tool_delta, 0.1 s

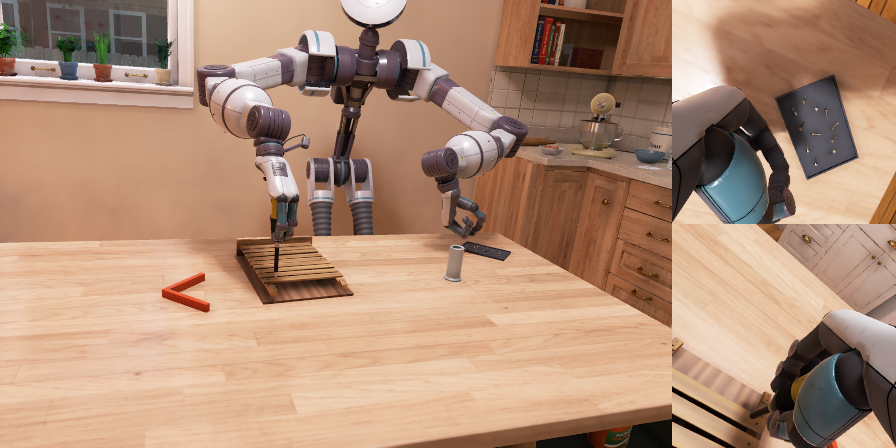R -106 380 1181, -9 99 9, 36 12 -92, 21, tips 22 38 153, 33 78 154, 9 80 154. L 479 446 1542, 88 44 -19, 39 -88 -27, 0, tips 24 -50 133, 28 -65 135, 9 -55 88. Base. Camera 539, 2 29 96, 100 -8 0

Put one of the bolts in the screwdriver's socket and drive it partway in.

R501500498500499500485t501524492i499492498m499485493 L507495505512500515500t500499500i500502499m500500499 B500500500
